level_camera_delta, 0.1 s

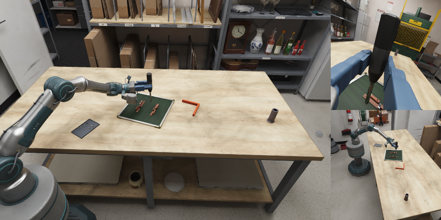R -92 742 1149, 99 -3 13, 12 -3 -99, 32. Base. Camera 926, 1 63 77, 100 -1 0

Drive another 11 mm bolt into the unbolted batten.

R535504511501478501468 B500500500
